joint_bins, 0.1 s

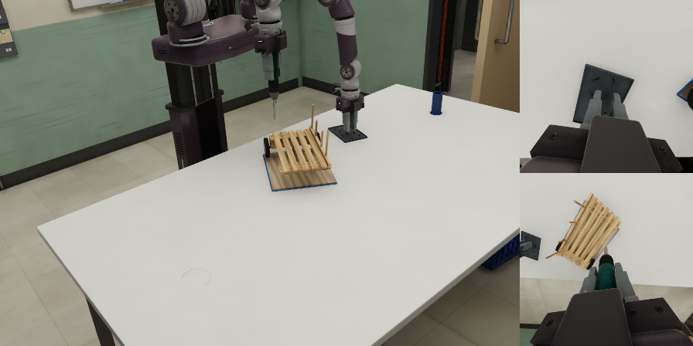R joints 0 27 0 126 1 27 -1, 392 -189 361, 0 0 -100, 1 -100 0, 31. L joints 5 72 28 73 1 7 -33, 432 221 41, 0 0 -100, -45 -89 0, 20. Torso joints 878. Base. Camera 1249 -1344 794, -56 69 -47, 80 60 -8

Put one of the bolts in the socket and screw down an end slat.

128 128 128 128 128 128 128 57 128 130 127 127 131 129 125 49 128 128 128 128
